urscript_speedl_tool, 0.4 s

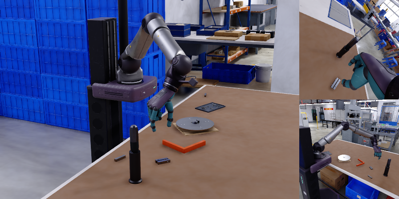R 37 514 1371, 4 100 4, -84 6 -55, 33, tips 15 14 125, 15 80 126, 6 43 74, -10 40 66, -21 39 60. Base. Camera 682, 0 29 96, 100 1 0

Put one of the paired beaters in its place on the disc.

speedl(in_tool([-0.042, -0.052, 0.152, -0.12, 0.03, 0.35]), a=5)
rq_move(146)
set_thumb([0.000, 0.000, 0.000])
set_index([0.000, 0.000, 0.000])
set_middle([0.000, 0.000, 0.000])
set_ring([0.000, 0.000, 0.000])
set_little([0.000, 0.000, 0.000])
set_base([0.000, 0.000, 0.000])
